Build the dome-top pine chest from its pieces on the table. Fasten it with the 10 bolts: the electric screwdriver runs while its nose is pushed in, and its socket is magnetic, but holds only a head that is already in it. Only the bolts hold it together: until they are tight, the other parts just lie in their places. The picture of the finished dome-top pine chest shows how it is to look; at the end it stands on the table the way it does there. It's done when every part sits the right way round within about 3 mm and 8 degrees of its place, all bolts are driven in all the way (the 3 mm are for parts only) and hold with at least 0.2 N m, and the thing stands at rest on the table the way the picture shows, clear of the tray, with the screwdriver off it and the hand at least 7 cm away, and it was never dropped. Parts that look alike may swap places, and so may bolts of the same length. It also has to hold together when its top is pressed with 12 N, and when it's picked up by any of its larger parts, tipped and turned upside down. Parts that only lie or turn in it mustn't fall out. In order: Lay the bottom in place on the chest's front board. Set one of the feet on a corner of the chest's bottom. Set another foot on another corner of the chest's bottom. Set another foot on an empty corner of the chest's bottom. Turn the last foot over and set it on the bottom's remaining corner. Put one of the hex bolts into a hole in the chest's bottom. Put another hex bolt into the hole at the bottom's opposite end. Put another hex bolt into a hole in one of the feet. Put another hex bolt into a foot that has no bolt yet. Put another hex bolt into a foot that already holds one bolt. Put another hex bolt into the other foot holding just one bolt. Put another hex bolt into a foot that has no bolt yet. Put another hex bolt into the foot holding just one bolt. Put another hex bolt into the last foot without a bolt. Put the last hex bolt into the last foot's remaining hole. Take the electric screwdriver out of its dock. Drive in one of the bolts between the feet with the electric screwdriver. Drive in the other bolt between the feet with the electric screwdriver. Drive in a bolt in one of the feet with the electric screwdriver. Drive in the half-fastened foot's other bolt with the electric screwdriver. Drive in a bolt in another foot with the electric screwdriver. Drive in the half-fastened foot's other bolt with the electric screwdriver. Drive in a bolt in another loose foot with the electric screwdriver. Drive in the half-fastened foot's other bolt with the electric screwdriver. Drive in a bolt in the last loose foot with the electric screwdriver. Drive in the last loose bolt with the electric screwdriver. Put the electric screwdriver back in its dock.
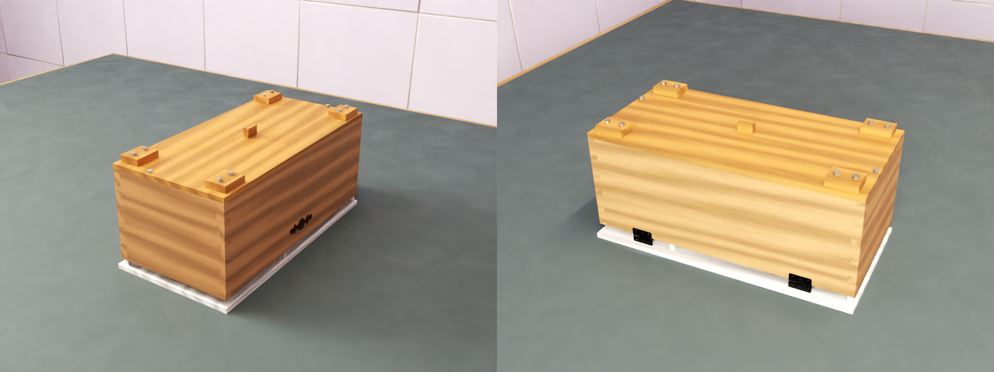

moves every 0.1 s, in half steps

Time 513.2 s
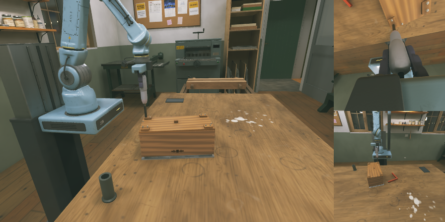C520 R473546458500600500480500402034e417435466

R499466466
R505462436
R508472418
R506482411
R505488415
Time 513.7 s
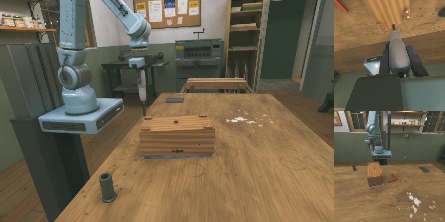C520 R474538441500600500481500402034e415435463

R503490425
R503496450
R502500471
R500502487
hold
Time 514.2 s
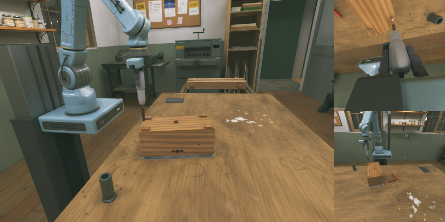C520 R474537429500600500481500402034e418436459

hold
hold
hold
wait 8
R494508500
R487518502
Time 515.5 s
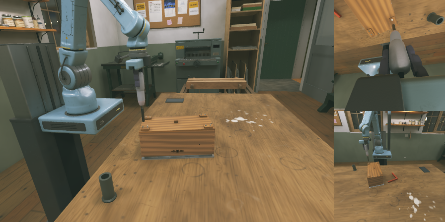C520 R474539429500600500480500402034e418436459

R489524500
R497522501
R500518500
R500512500
R500512500
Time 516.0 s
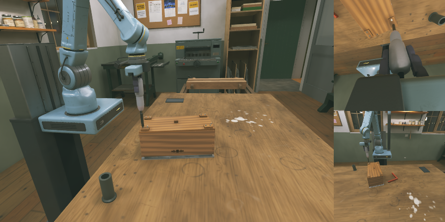C520 R473544428500600500480500402034e420437457

R499512502
hold
hold
hold
hold
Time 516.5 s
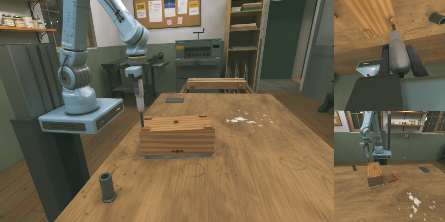C520 R473545429500600499480499402034e421437457

hold
R500504500
hold
hold
hold
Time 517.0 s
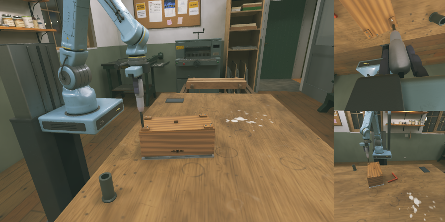C520 R473545429500600499480499402034e421437457

hold
R500506500
hold
hold
hold
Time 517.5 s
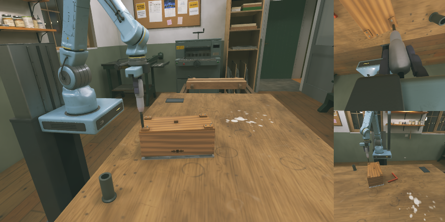C520 R473545429500600500480500402034e421437457

R500506500
hold
R500506500
hold
hold
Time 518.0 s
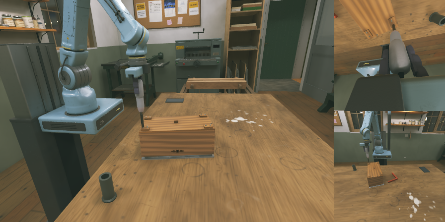C520 R473545429500600500480500402034e422437457

R500506500
hold
R500506500
hold
hold
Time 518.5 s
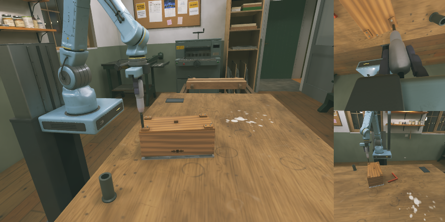C520 R473545429500600500480500402034e422437457

R500506500
hold
hold
R500506500
hold
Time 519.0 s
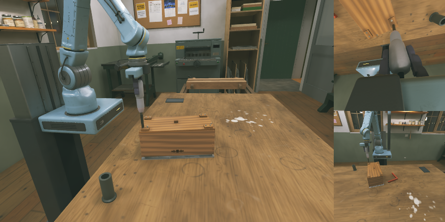C520 R473546429500600500480500402034e422437457

hold
R500506500
hold
hold
R500506500
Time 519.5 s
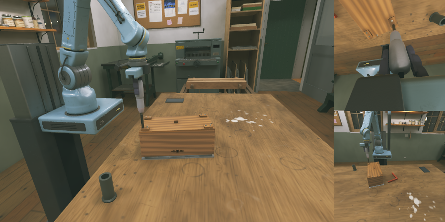C520 R473546429500600500480500402034e422437457

hold
hold
R499506502
hold
R500506500
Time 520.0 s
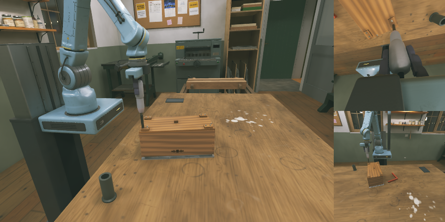C520 R473546429500600499480499402034e422437457

hold
hold
hold
hold
R500506500
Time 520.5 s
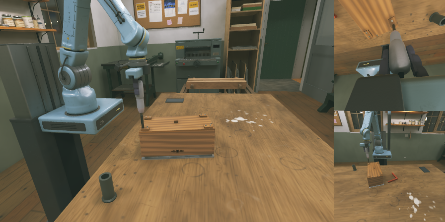C520 R473546429500600500480500402034e422437457

hold
hold
R500506500
hold
hold
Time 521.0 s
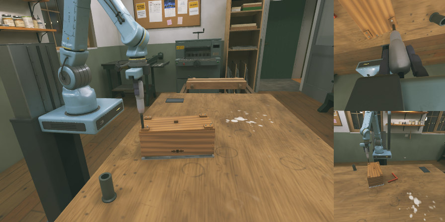C520 R473546429500600500480500402034e422438457

R500506500
hold
hold
R499506502
hold
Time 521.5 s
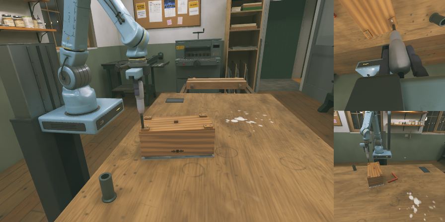C520 R473546429500600500481500402034e422438457

hold
R500506500
hold
hold
hold
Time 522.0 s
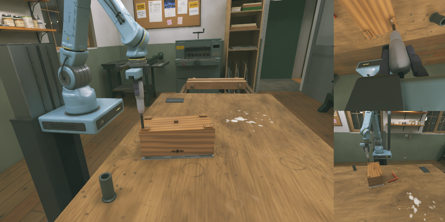C520 R473547429500600499481499402034e422438457

hold
hold
hold
hold
hold
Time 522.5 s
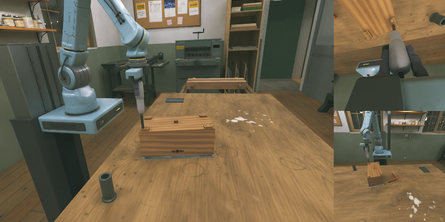C520 R473547429500600499480499402034e422438457

hold
hold
R500504500
R498490499
R500474500
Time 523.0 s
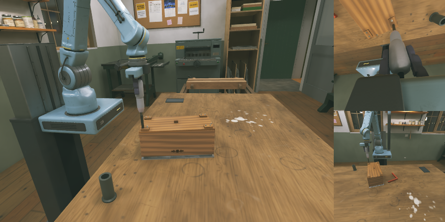C520 R473545429500600500480500402034e422437457

R513462498
R529454497
R530468498
R523486500
R513498500
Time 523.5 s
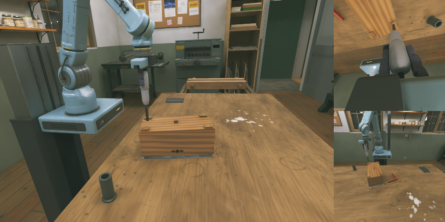C520 R479538428500600500481500402034e421437458

hold
hold
hold
R500498500
hold
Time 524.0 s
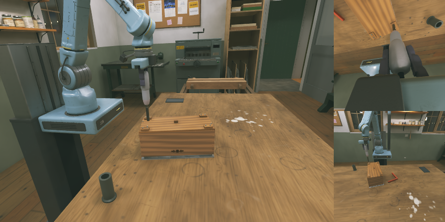C520 R479538428500600500480500402034e421437458

hold
hold
hold
hold
hold
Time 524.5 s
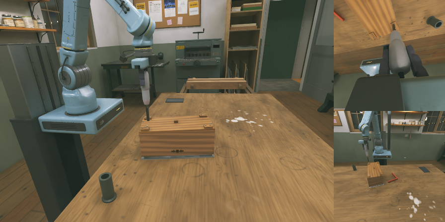C520 R479538428500600500480500402034e421437458

hold
R497504501
R490512503
R489520502
R494522500
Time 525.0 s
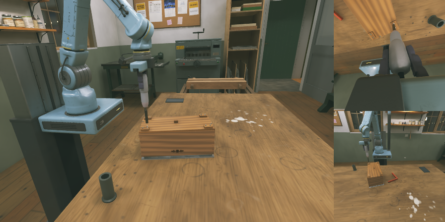C520 R477541429500600500480500402034e422437458

R498520499
R500516500
R500512500
R499512502
R499510502
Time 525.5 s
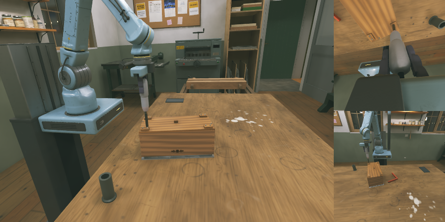C520 R477545429500600500480500402034e424438457

hold
R500504500
hold
R500506500
hold
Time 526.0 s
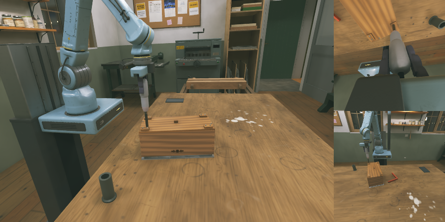C520 R477545429500600499480499402034e424438457

hold
hold
hold
hold
hold
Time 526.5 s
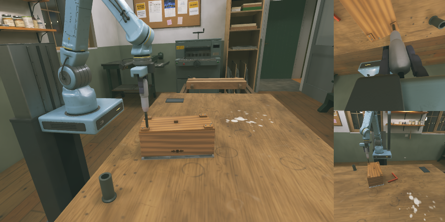C520 R477545429500600499480499402034e424438456

hold
R500506500
hold
R500506500
hold
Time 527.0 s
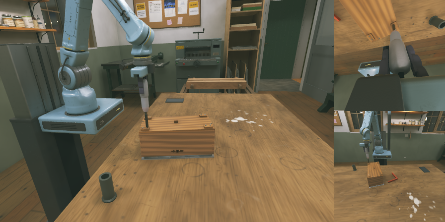C520 R477545429500600500480500402034e425438456

hold
R499506502
hold
R500506500
hold
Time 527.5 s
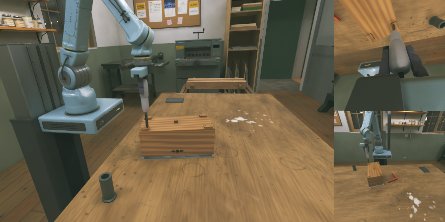C520 R477545429500600499480499402034e425438456

hold
hold
R500506500
hold
hold
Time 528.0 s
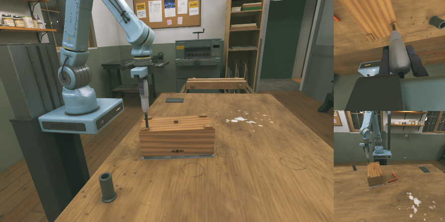C520 R477546429500600500480500402034e425438456

R499506502
hold
R500506500
hold
hold
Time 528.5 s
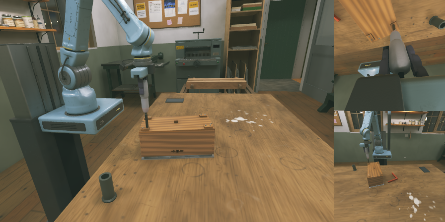C520 R477546429500600500480499402034e425439456

hold
hold
R500506500
hold
hold
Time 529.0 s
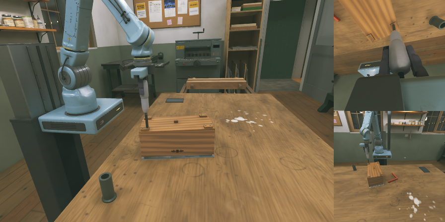C520 R477546429500600500480499402034e425439456

R500506500
hold
hold
R499506502
hold
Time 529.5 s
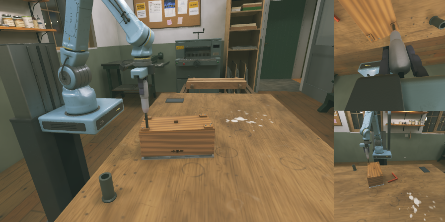C520 R477546429500600499480499402034e425439456

R500506500
hold
hold
hold
hold
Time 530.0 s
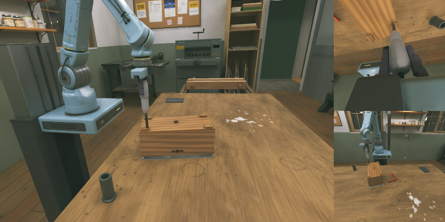C520 R477546429500600499480499402034e425439456

R500506500
hold
hold
R500506500
hold
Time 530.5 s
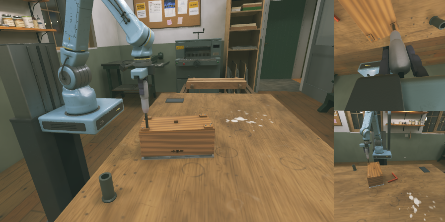C520 R477546429500600500481500402034e425439456

hold
hold
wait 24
R499494502
R499478502
R489476483
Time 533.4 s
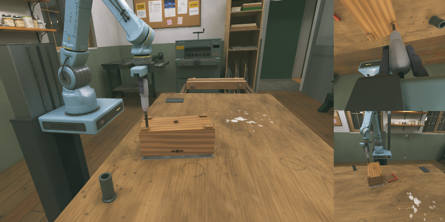C520 R477545429500600500480500402034e424438457

R472482452
R458496426
R454508414
R453514411
R452514413
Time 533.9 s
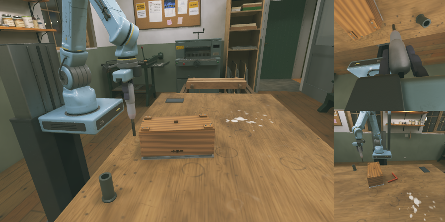C520 R466545407500600500481500402034e422439450

R451514415
R450516419
R451516417
R451514415
R456514421
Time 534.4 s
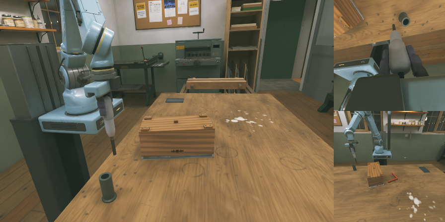C520 R454549387500600500481500402034e422442437

R459516429
R471514445
R482512466
R492510487
hold
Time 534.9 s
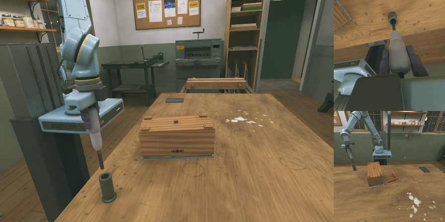C520 R447553374500600500481500402034e422446428

hold
R500498500
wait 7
R500508500
R503524499
R503544497
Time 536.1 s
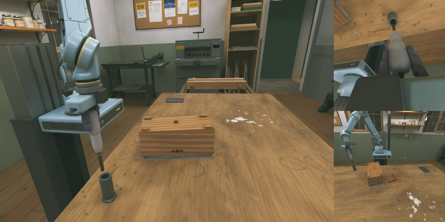C520 R447556374500600500480500402034e423447426

R503558497
R501562498
R500562500
R499554502
R499546502
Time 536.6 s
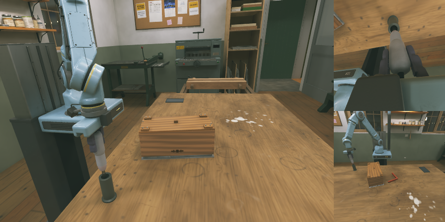C520 R447573373500600500481500402034e428455417

R501532503
R502518501
R502510501
R502508501
R500506500
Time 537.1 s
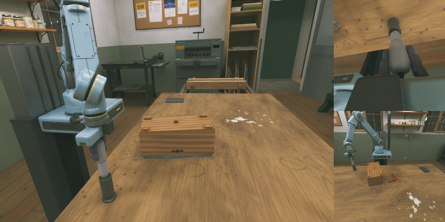C520 R448579374500600500480500402034e430459414

R501506498
R499504497
hold
hold
R500498500
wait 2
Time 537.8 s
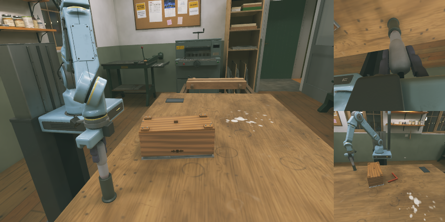C520 R448580373500600500480500402034e430459413

hold
R500500500500500500515
R500500500500500500513
hold
hold
hold
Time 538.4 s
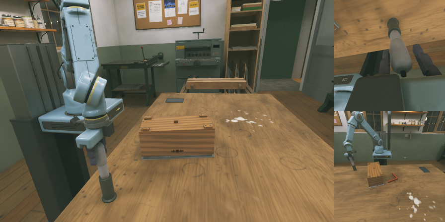C520 R448580373500600500480500402047e430459413

R501500504
R501496509
R502484507
R501468503
R501446503
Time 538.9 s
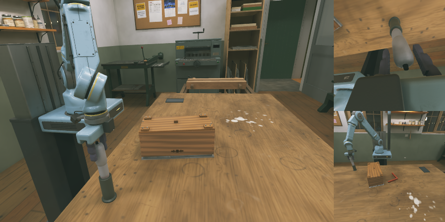C520 R448577375500600500480500402047e429457415

R501430503
R501420503
R499420502
R500424500
R499432497
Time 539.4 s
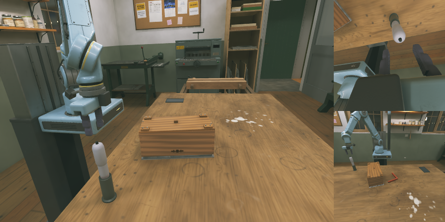C520 R448555375500600500480500402047e423447427

R499450496
R501466498
R500484500
R500496500
hold
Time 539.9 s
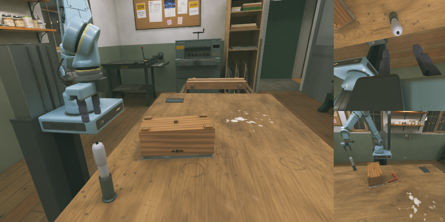C520 R448547375500600500480500402047e420444431

hold
hold
hold
hold
hold
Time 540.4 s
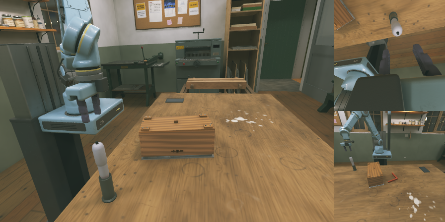C520 R448547375500600500480500402047e420444431

hold
hold
hold
hold
hold
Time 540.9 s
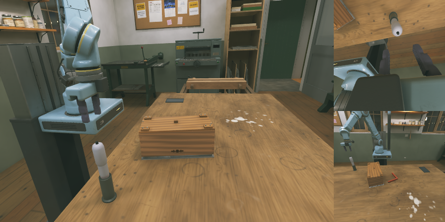C520 R448547375500600500480500402047e420444431

done
